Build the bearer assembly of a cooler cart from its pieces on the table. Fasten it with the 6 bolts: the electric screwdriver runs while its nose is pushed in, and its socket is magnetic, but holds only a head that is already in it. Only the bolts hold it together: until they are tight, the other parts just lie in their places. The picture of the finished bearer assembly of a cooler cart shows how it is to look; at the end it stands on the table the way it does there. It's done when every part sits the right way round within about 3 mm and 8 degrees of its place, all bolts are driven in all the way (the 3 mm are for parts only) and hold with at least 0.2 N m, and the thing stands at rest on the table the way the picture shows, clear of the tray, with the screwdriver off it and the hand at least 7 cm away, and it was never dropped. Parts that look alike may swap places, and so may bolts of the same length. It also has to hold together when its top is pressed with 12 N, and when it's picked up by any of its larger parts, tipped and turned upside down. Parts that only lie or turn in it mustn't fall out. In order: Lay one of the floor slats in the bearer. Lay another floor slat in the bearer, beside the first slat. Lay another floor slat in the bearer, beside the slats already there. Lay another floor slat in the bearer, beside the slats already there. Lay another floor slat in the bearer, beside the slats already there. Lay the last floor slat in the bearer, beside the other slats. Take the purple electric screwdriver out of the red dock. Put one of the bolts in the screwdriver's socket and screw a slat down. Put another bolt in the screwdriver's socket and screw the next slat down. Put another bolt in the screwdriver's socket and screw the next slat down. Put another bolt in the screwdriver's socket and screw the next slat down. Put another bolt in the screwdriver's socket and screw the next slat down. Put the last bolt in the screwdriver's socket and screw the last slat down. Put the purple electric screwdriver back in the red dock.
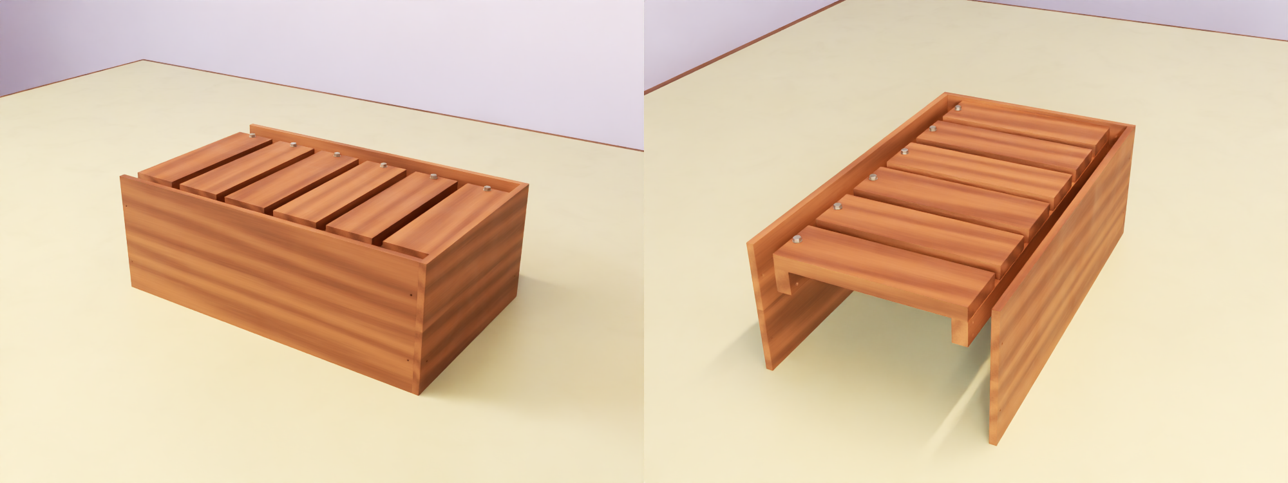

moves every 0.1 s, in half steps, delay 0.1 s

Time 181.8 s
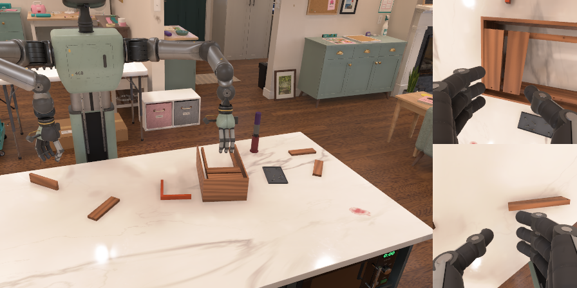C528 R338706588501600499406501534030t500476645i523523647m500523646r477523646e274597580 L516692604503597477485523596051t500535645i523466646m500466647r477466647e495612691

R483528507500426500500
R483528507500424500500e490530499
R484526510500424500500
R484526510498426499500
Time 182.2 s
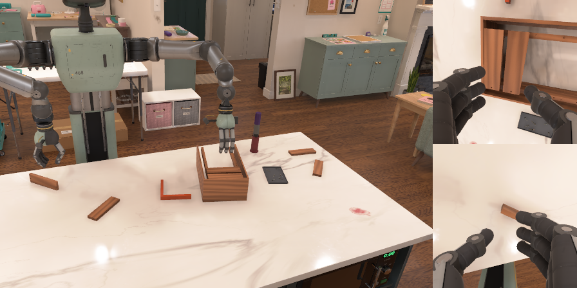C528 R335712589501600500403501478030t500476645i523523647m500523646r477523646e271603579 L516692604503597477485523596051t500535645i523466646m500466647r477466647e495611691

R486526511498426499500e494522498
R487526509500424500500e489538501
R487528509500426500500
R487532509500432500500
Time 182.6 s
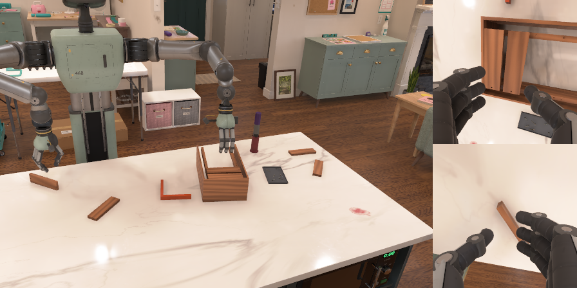C528 R332718591501600500430501429030t500476645i523523647m500523646r477523646e269609579 L516692604503597477485523596051t500535645i523466646m500466647r477466647e495612691

R489532507498444499500
R490538505498460499500 L497498503
R495532503500476500500
R497524503
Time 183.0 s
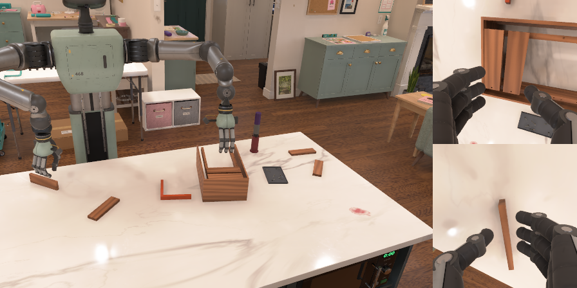C528 R331726592501600500460500408030t500476645i523523647m500523646r477523646e269614579 L516692604503597477485523596051t500535645i523466646m500466647r477466647e495612691

R495514503500498500500
R497506503
hold
hold
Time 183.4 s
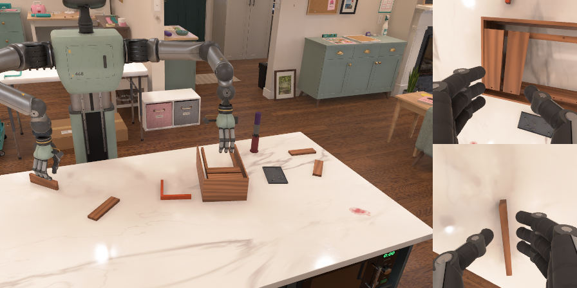C528 R330729592500600500463500407030t500476645i523523647m500523646r477523646e269617579 L516692604503597477485523596051t500535645i523466646m500466647r477466647e495612691

hold
hold
R498500501
L498498501
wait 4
R498502499t500503500i500497500m500498500r500497500
R500508500t500503499i500499500m500499500r500499500
R499518502t500507498i500497499m500497499r500497499
R498530501t500510497i500495499m500495499r500495499
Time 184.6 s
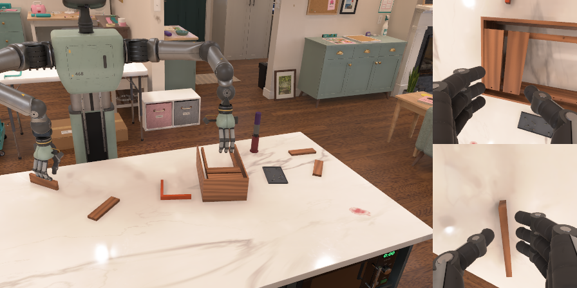C528 R331730592500600500463500407027t500477645i523521646m500522646r477521646e270617579 L516692604503597477485523596051t500535645i523466646m500466647r477466647e495612691

R498536499t500510497i500495499m500495499r500495499
R500532500t500497502i500500501m500500501r500500501
R498524501t500494502
R498512501
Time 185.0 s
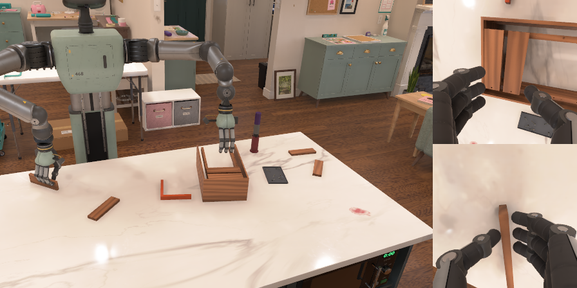C528 R331737592500600500463500407015t500485643i523518646m500518646r477518646e272622578 L516692604503597477485523596051t500535645i523466646m500466647r477466647e495612691

R498504501
hold
R499500502
R499500502t500502500i500497500m500497500r500497500
Rt500504500i500495500m500495500r500495500
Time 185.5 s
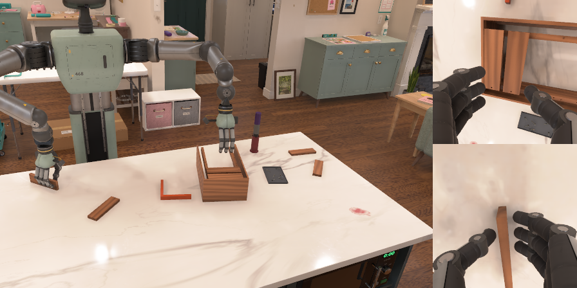C528 R331739592500600500463500407023t500479645i523519647m500520647r477519647e272623578 L516692604503597477485523596051t500535645i523466646m500466647r477466647e495612691

Ri500495500m500495500r500495500
Rt500504500i500494500m500495500r500494500
Rt500504500i500494500m500495500r500494500
Rt500504501i500494500m500495500r500494500
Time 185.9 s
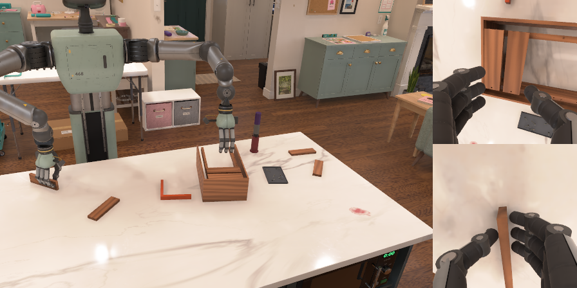C528 R331739592500600500463500407015t500483645i523514647m500515647r477514647e272623578 L516692604503597477485523596051t500535645i523466646m500466647r477466647e495612691

Rt500504501i500494500m500494500r500494500
Rt500499500i500499500m500494500r500499500
Rt500503499i500498499m500499499r500498499
Rt500508496i500496498m500498498r500496498
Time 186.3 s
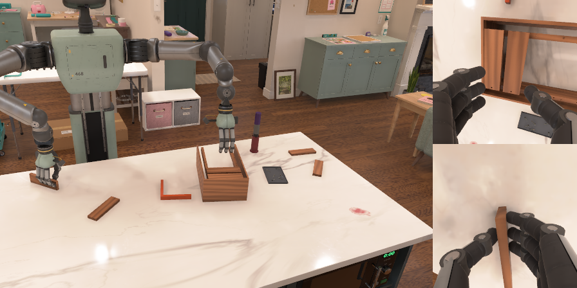C528 R331738592500600500463500407009t500484646i523510648m500510648r477510648e272623578 L516692604503597477485523596051t500535645i523466646m500466647r477466647e495612691

Rt500513495i500495498m500497498r500494498
Rt500513495i500494498m500495498r500494498
Rr500493497
hold
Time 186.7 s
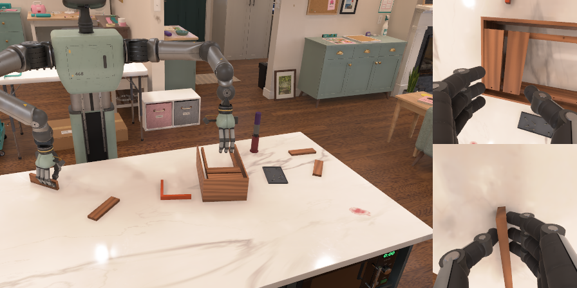C528 R331739592500600500463500407007t500485645i523510647m500510647r477510647e272623578 L516692604503597477485523596051t500535645i523466646m500466647r477466647e495612691

Ri500493497
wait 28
Rt500511496
hold
hold
hold
hold
Lt500501500r500499500
R498494501 L489496501500504500500t500504500i500496500m500496500r500496500
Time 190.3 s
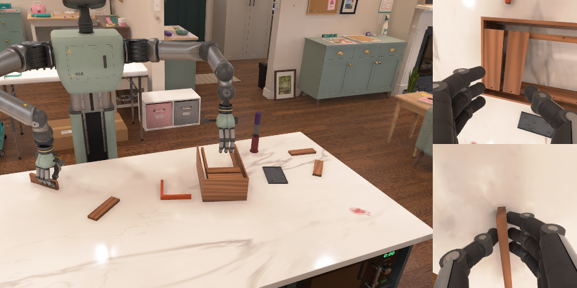C528 R331739592500600500463500407007t500485645i523510647m500510647r477510647e272623578 L516692604503597477485523596051t500535645i523466646m500466647r477466647e495612691

R498488501 L479494500499510502500t500505500i500495500m500495500r500495500
R502478501501502498500 L458492500499520504500t500505500
R510468501499504496500 L435488499496530505500
R524458497499512489500e488476505 L416486500494540507500
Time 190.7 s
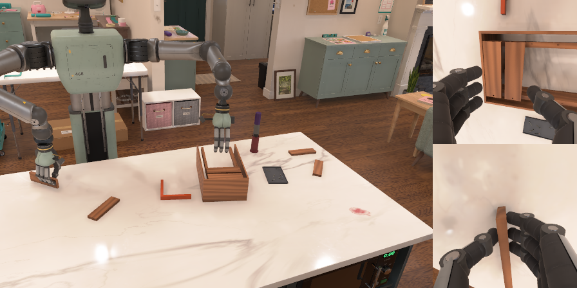C528 R331735592501600500462501408007t500485645i523510647m500510647r477510647e271622578 L510691604499597476496524597060t500539645i523462646m500462647r477462647e495612692

R540450491499520481500 L404486498493546508500r500499500
R558450488501528475500 L398486499493548510500
R569452487503532470500 L398488500491550510500
R578446484502534465500 L400484499487548509500
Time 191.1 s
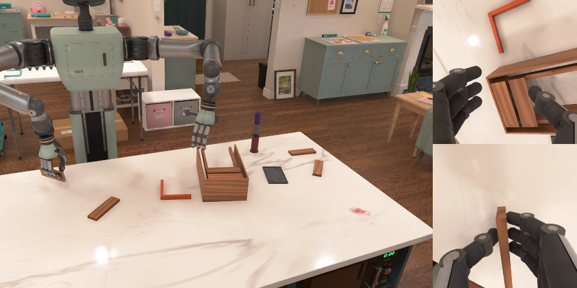C528 R342725590516599499447508415007t500485645i523510647m500510647r477510647e267617580 L489689603485595474527529592061t500540645i523462646m500462647r477461647e495611695

R580444484504536466500 L396486500486548511500
R579444488508534465500 L394484497484548510500
R581444489511534464500 L392486497483548509500
R579448486511534464500e495506503 L394486497481548509500
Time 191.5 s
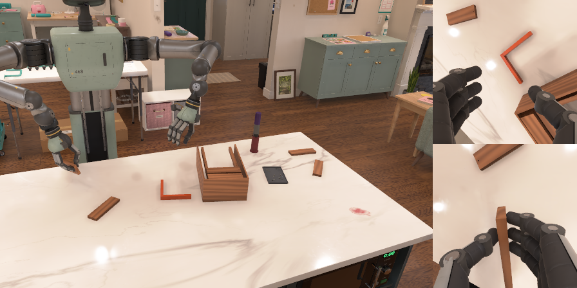C528 R360713586540591496431527432007t500485645i523510647m500510647r477510647e263618582 L466686602469591472555541572061t500541645i523462646m500462647r477461647e496612696

R580450482513532462500 L396488500479546508500
R579450482515530463500 L399486501477544508500
R579450482517530463500 L399486503476544510500
R573454486517526465500 L398484500474544509500e498506487
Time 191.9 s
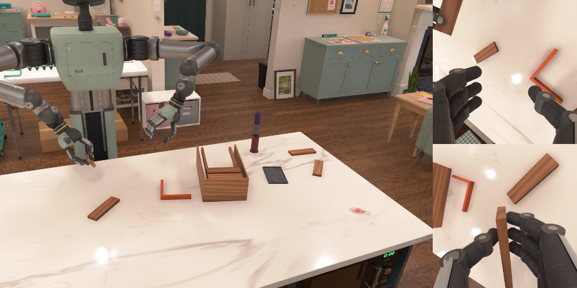C528 R381701582564576492429555457007t500485645i523510647m500510647r477510647e263621582 L441683602452583472574555538061t500541645i523462646m500462647r477461647e496614694

R564458490516522469500e512516493 L396484498472542508500
R544466492513514479500 L403488496472538508500e497510476
R528474496508508486500 L407492495474534509500
R515490500505504491500 L416508494479526506500
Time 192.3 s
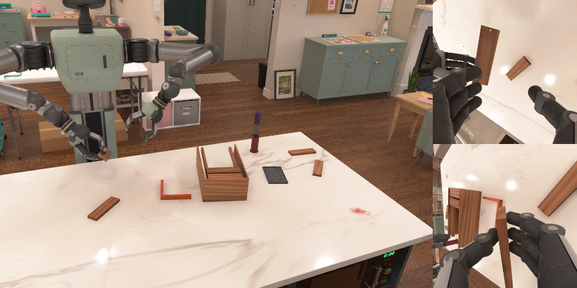C528 R391693580575566491435570471007t500485645i523510647m500510647r477510647e265622581 L421680601441575472577563506061t500541645i523462646m500462647r477461647e495615691

R501498502501502496500 L425524492484518504500
R498498501 L439530488491510503500
L453536490
L467532490
